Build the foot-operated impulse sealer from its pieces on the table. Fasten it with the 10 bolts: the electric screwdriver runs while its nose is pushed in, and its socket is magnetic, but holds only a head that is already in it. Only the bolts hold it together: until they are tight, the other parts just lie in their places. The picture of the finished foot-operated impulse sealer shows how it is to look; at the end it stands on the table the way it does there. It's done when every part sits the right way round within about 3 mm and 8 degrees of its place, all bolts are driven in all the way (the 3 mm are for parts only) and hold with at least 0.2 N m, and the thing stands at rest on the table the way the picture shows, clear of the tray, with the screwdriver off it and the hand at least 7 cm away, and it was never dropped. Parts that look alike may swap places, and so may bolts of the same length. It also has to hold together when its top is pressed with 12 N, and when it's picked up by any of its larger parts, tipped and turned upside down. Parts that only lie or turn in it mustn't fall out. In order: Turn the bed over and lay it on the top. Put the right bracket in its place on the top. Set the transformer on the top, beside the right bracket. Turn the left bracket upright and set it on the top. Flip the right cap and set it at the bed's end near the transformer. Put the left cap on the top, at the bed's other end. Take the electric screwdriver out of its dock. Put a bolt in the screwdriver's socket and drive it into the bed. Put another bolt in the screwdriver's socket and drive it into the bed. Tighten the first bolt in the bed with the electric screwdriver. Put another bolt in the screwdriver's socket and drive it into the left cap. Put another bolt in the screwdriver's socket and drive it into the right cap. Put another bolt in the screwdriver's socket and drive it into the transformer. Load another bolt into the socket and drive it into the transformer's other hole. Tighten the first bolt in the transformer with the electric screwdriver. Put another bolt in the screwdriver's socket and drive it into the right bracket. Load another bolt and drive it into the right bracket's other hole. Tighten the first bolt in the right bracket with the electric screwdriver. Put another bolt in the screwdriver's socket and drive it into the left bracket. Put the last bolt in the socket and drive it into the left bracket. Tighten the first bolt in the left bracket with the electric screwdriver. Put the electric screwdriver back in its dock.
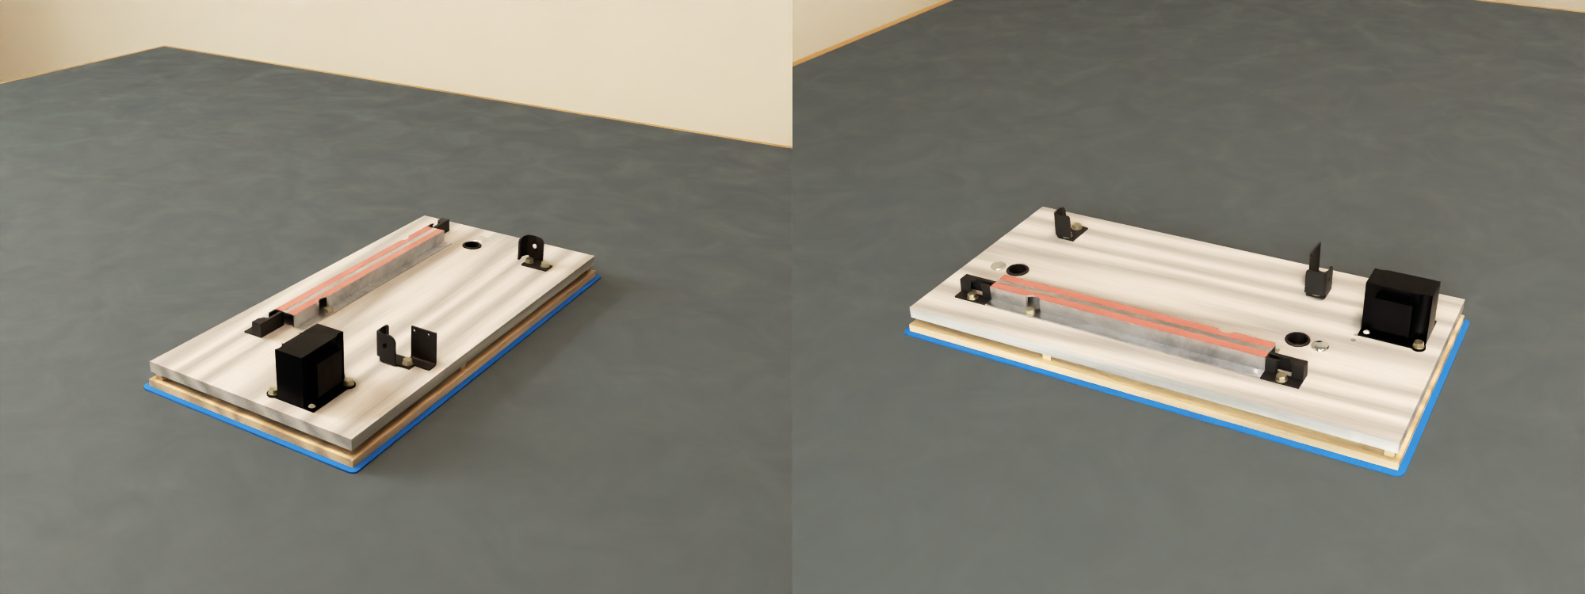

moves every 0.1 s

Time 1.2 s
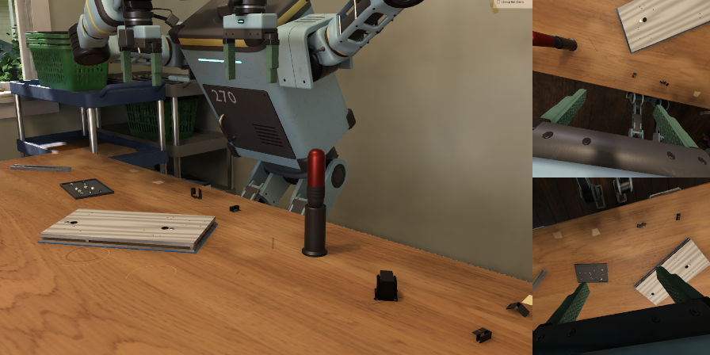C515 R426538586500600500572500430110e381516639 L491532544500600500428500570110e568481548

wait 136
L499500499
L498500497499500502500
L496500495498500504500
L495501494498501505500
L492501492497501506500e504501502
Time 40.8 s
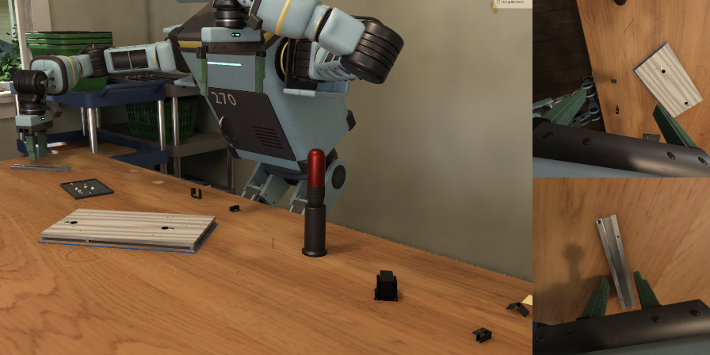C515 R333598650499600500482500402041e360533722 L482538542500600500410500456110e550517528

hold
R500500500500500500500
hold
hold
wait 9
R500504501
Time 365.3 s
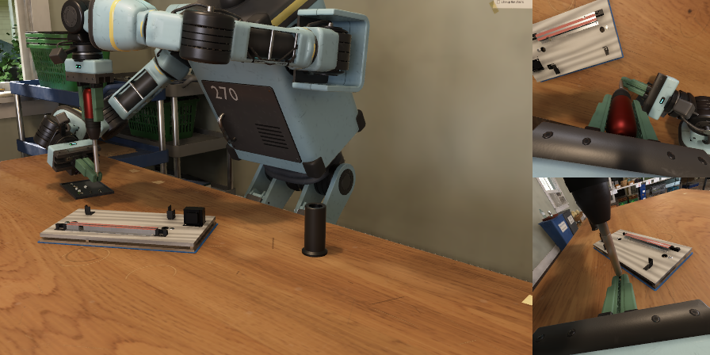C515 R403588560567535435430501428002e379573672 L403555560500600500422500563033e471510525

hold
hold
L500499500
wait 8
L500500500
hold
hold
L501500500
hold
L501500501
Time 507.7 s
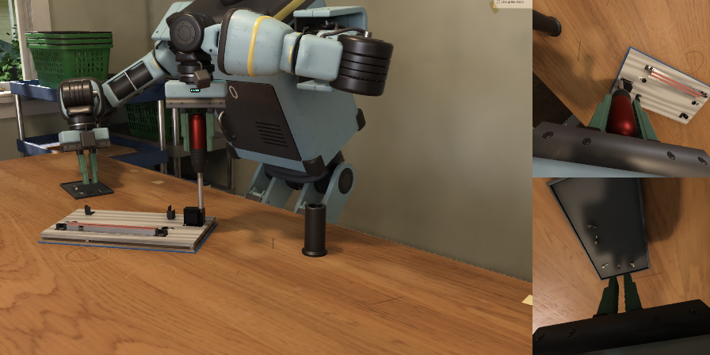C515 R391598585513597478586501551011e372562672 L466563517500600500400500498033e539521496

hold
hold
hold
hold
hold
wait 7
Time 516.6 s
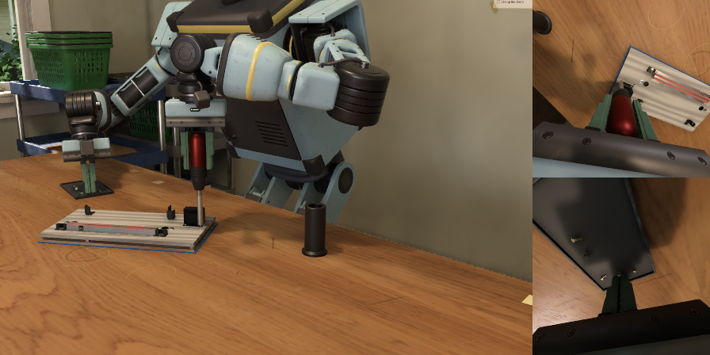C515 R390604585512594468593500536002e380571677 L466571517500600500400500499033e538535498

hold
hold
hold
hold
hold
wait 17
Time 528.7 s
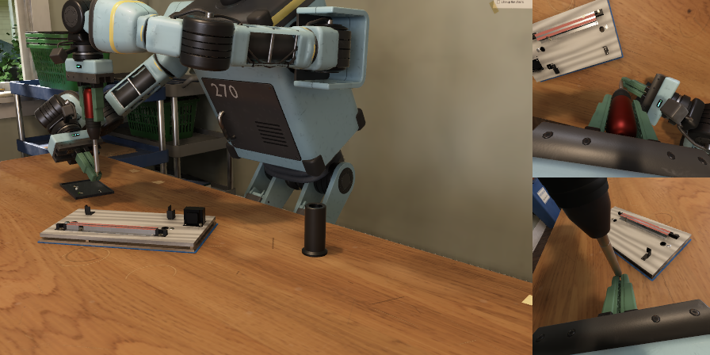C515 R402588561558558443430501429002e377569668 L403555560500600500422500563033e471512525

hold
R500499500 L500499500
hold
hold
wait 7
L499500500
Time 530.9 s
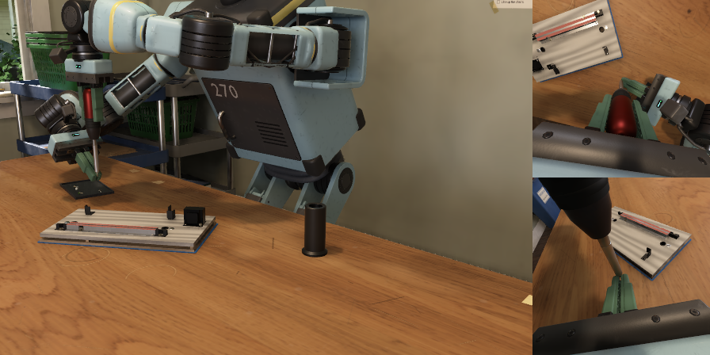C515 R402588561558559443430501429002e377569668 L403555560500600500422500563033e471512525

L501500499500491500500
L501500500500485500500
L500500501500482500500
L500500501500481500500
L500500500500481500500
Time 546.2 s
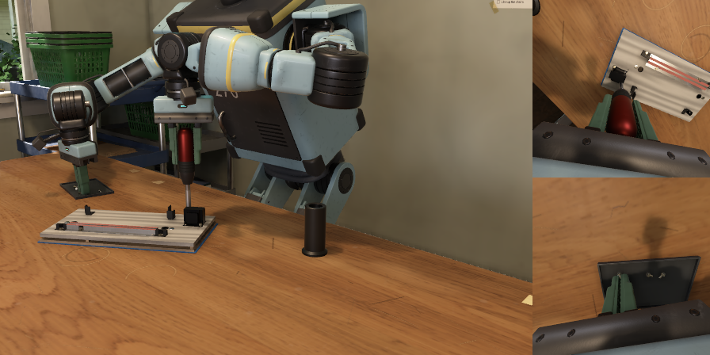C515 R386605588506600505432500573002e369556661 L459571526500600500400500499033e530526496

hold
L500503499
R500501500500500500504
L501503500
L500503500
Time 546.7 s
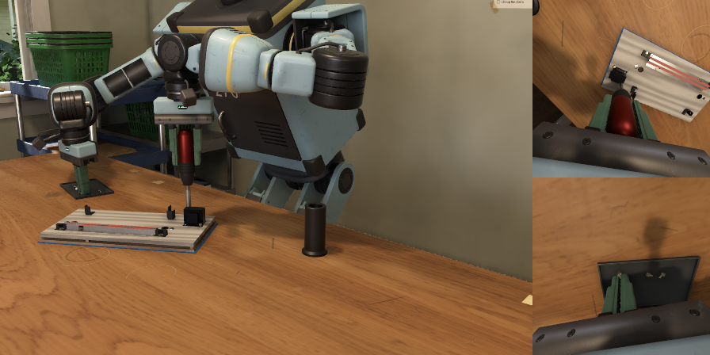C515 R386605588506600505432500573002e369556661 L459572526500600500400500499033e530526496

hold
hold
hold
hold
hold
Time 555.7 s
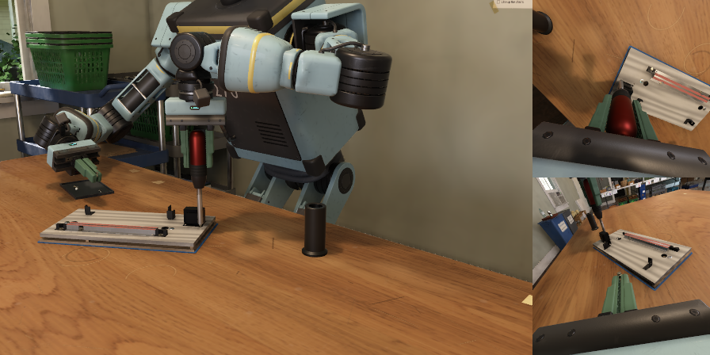C515 R403588560567535435430500428002e383575671 L466571517500600500400500499033e539526496

hold
Le499516502
hold
hold
hold
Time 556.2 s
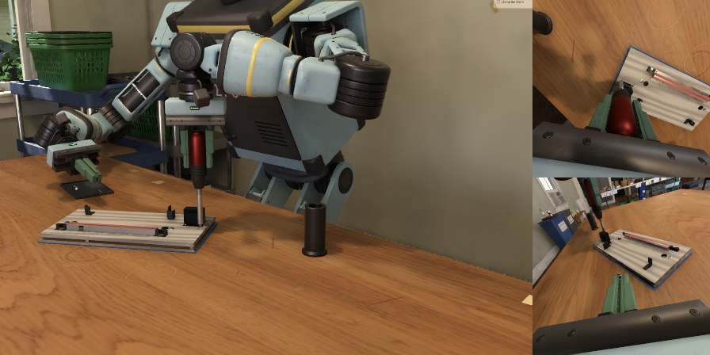C515 R403588560567535435430500428002e383575671 L466571517500600500400500499033e539530497

hold
hold
hold
L500501500
L500504500
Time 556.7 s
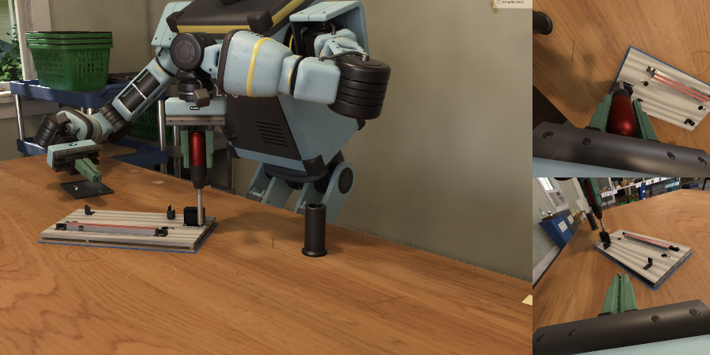C515 R403588560567535435430500428002e383575671 L466571517500600500400500499033e539530497

L500507500
L500508500
L500507500
hold
L500505500
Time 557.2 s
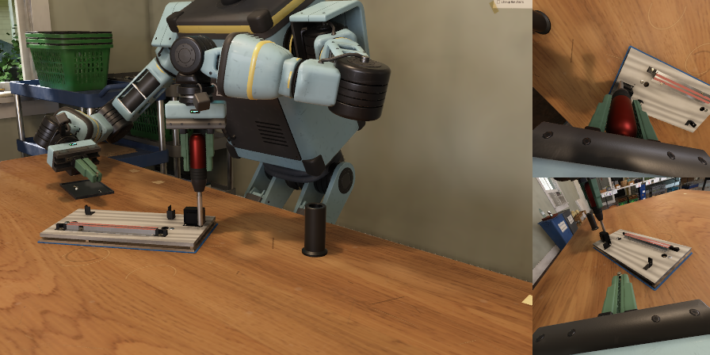C515 R403588560567535435430500428002e383575671 L466572517500600500400500499033e539531497

hold
L500506500
hold
hold
hold
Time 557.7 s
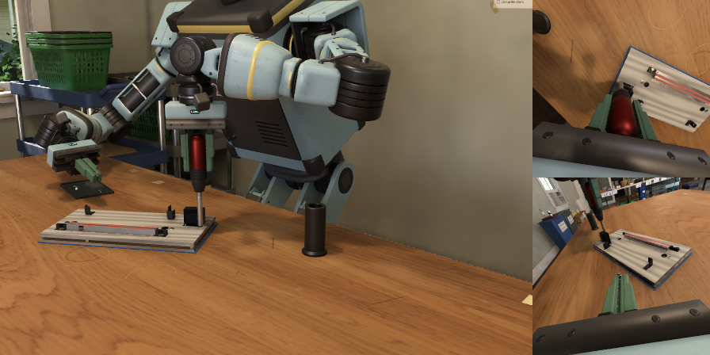C515 R403588560567535435430500428002e383575671 L466573517500600500400500499033e539531497

hold
hold
hold
hold
hold
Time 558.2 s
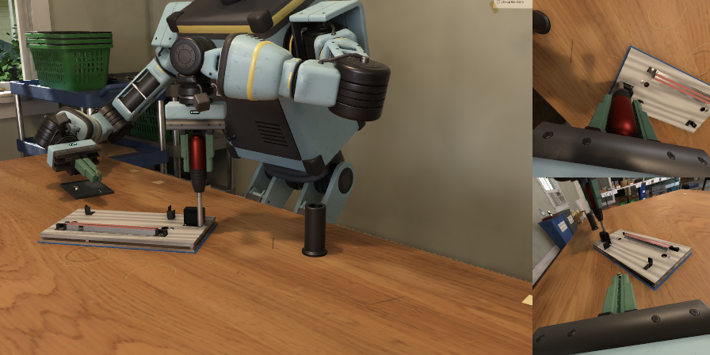C515 R403588560567535435430500428002e383575671 L466573517500600500400500499033e539531497

hold
hold
hold
hold
hold
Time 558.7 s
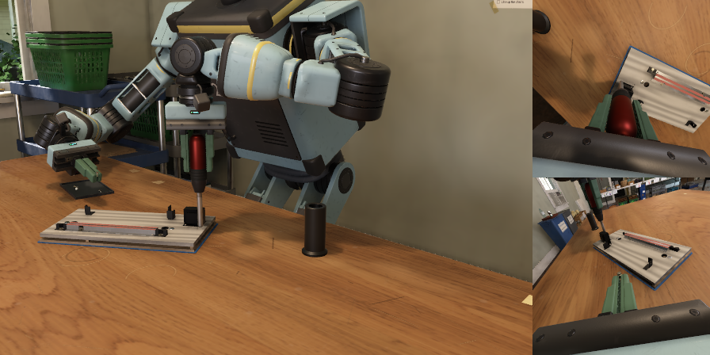C515 R403588560567535435430500428002e383575671 L466573517500600499400500499033e539531497

hold
hold
hold
hold
hold
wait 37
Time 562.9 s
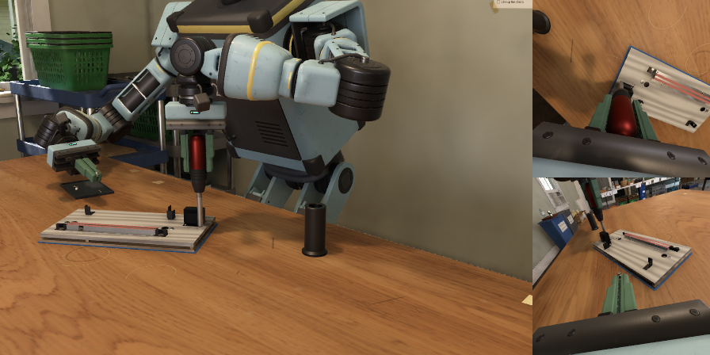C515 R403588560567535435430500428002e383575671 L466573517500600499400500499033e539531497

hold
hold
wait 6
L500502500
L500498499
L501493499
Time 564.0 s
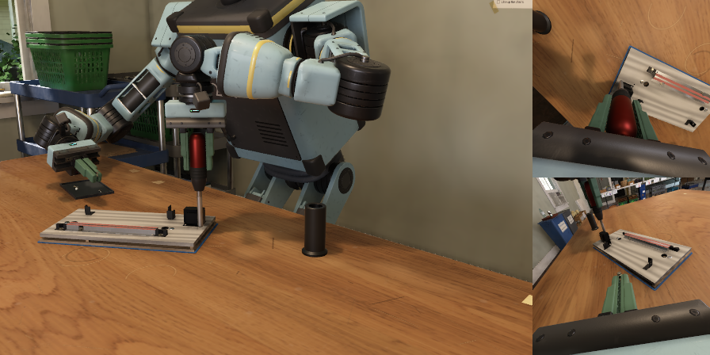C515 R403588560567535435430500428002e383575671 L466572517500600500400500499033e539531497

L501490499
L500482500
L497476502499501500500
L489475507500504500500e486480497
L475478516500508500500e471474497
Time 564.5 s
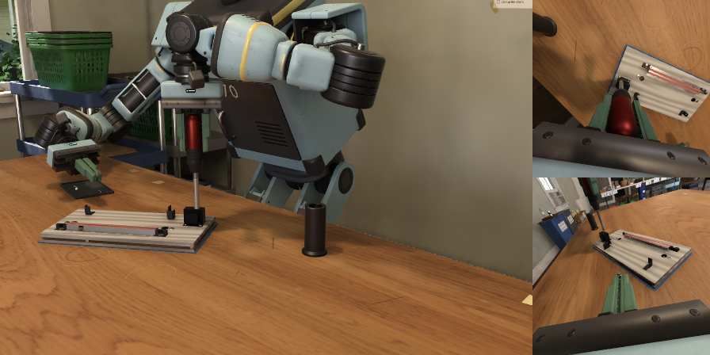C515 R403588560567535435430500428002e383575671 L463562519500600500400500503033e536526496

L463482522500512501500e459475500
L459486525500513500500
L459488527500513500500
L460491527500513500500e455483510
L460490527500513501500
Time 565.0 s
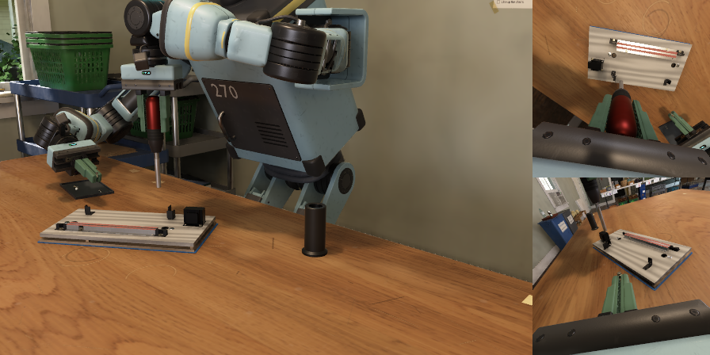C515 R403588560567535435430500428002e383575671 L441555533500600500404500527033e511516499

L461490527500513501500e458486516
L461491527500513501500
L462490526500513501500
L461490527500513500500
L460490527500513500500
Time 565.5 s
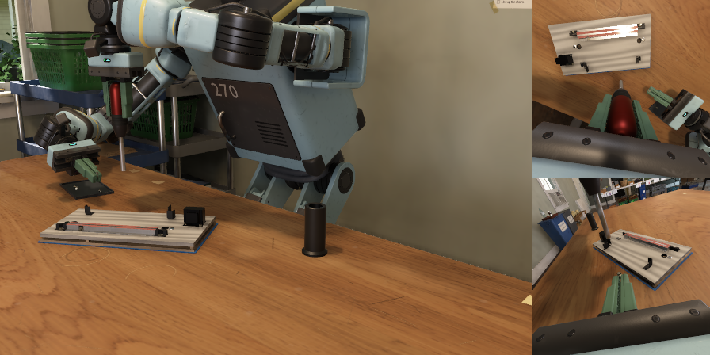C515 R403588560567535435430500428002e383575671 L419550547500600500413500550033e488510510

L460491527500513501500
L460493526500512501500
L467498522500509501500
L479507516500505501500
L489510508
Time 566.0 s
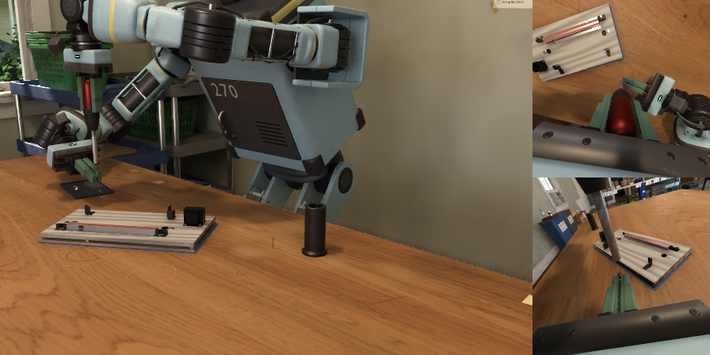C515 R403588560567535435430500428002e383575671 L403550559499600500422499563033e472509524

L496506503500500500500
hold
L501500500
hold
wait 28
L500500500
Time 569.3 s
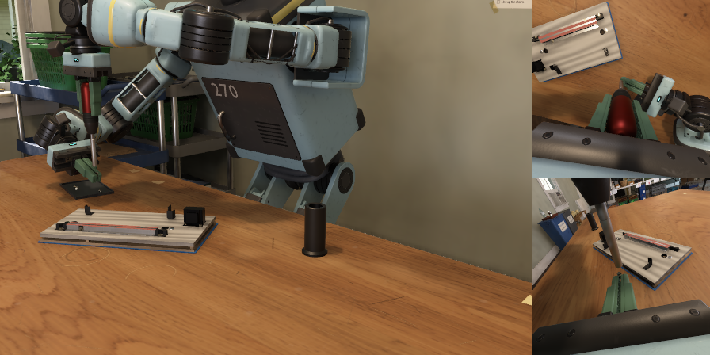C515 R403588560567535435430500428002e383575671 L402551559499600500422500563033e471510525

L501502500
L501503501
L501502501
L501502501
L501502501
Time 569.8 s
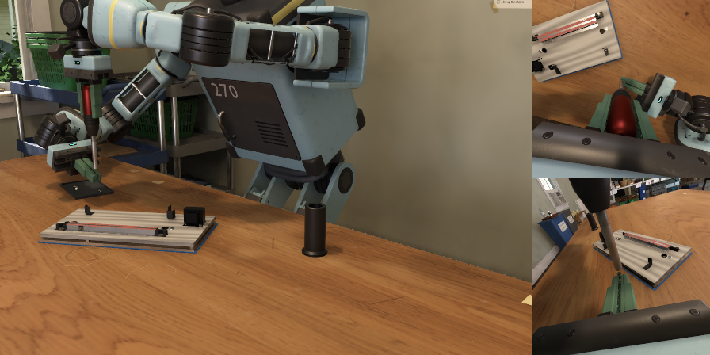C515 R403588560567535435430500428002e383575671 L403553560499600500422500563033e471510525

L501502501
hold
L500501500
L500501500
L500501500
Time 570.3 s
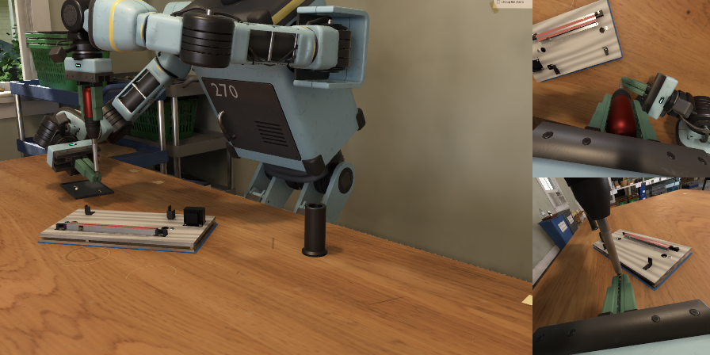C515 R403588560567535435430500428002e383575671 L403554560500600500422500563033e471511525

L500500500
L500500500
hold
L500500500
hold
L500500500
L500500500
hold
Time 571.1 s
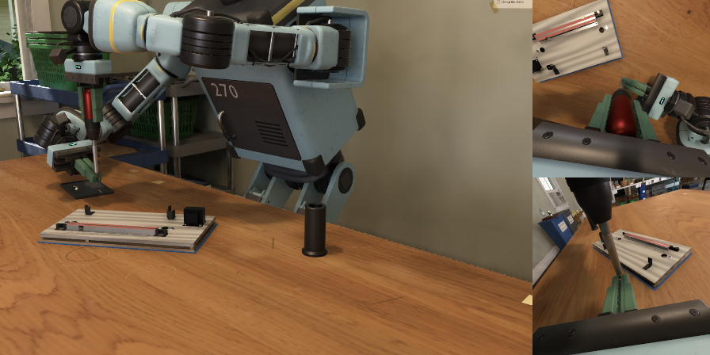C515 R403588560567535435430500428002e383575671 L403555560499600500422500563033e471512525

L500500500
L500501500
L500499500
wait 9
L500500500
hold
L501500500
hold
L501500501
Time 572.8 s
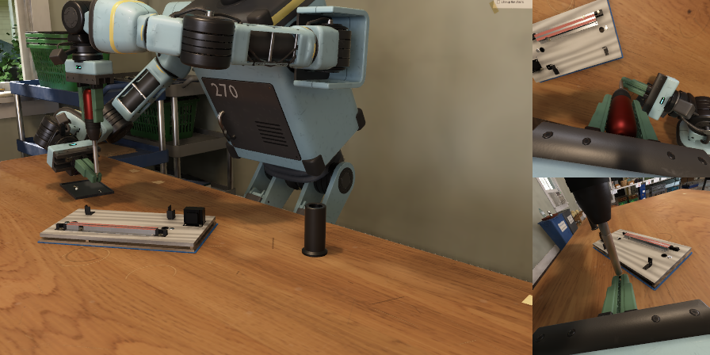C515 R403588560567535435430500428002e383575671 L403555560499600500422499563033e471512525

hold
L500499501
L499499501
hold
L499500500
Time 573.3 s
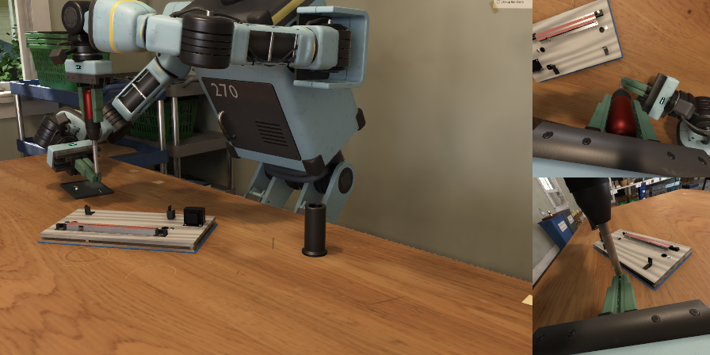C515 R403588560567535435430500428002e383575671 L403555560500600500422500563033e471511525

L500500499501499500500
L500500499500493500500
L501500500500486500500
L501500501500482500500
L501500501500481500500
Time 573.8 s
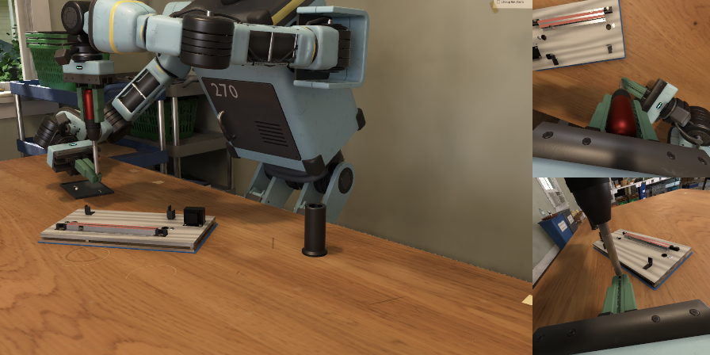C515 R403588560567536435430500428002e383575671 L403555560500600500412500548033e471512525

L500500500500481500500
L500500500500481500500
L500500500500481500500
L500499500500481500500
L500499500500481500500
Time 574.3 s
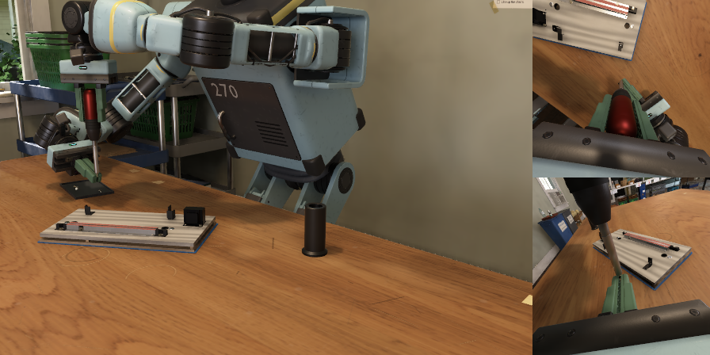C515 R403588560567535435430500428002e383575671 L403555560500600500401500514033e471511525

L500500500500481500500
L500500501500482500500
L500499501500482500500
L500499500500481500500
L500499500500481501500
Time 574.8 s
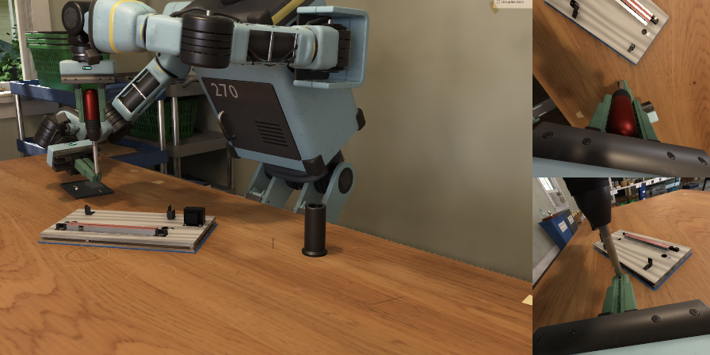C515 R403588560567535435430500428001e383575671 L403556560500600499402500479033e471511525

L500499500500481501500
L500499500500482500500
L500498500500482500500
L500499500500481500500
L500499500500481500500
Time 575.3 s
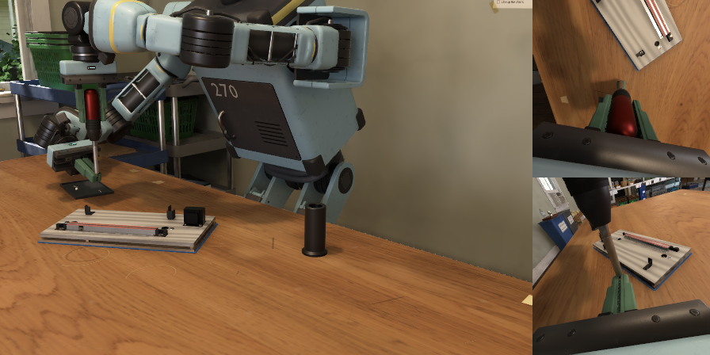C515 R403588560567535435430500428002e383575671 L403556560500600499416500446033e471511525

L500499500500482500500
L500498500500488500500
hold
hold
L500499500
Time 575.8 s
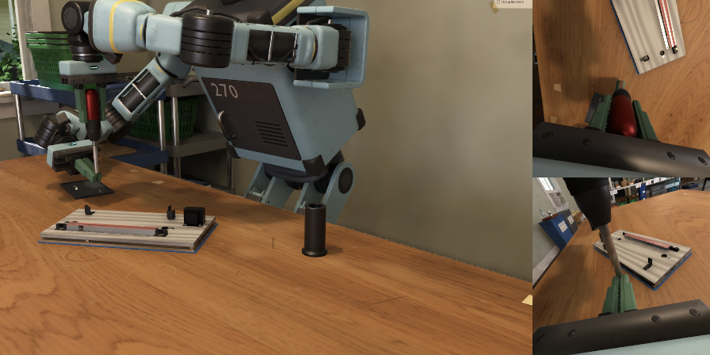C515 R403588560567535435430500428001e383575671 L403555560500600500427500432033e471511525

Le500504500
hold
hold
hold
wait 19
R500500500500500500514
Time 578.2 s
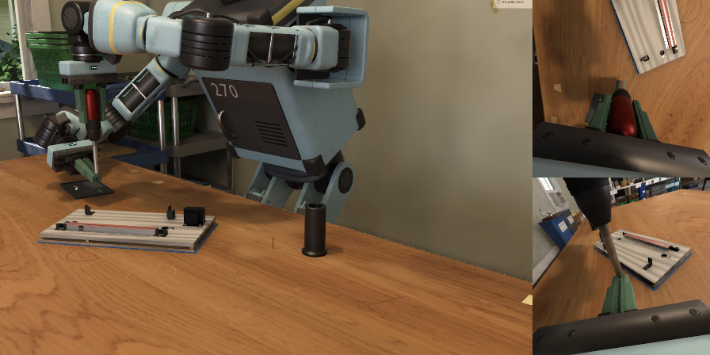C515 R403588560567535435430500428002e383575671 L403556560500600500427500432033e471512525

R500500500500500500508
hold
hold
hold
R495498506501500500500
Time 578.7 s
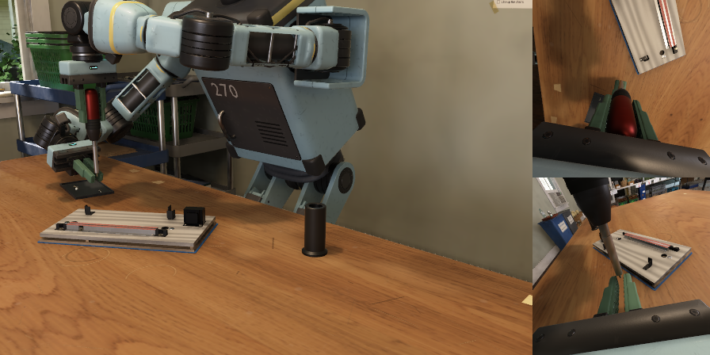C515 R403588560567535435430500428010e383575671 L403555560500600500427500432033e471512525

R488496513503501499500
R488498514510505496500
R494502511518508493500
R499503508523511491500 L504495498500502500500
R500504507524512490500 L509490494500504500500
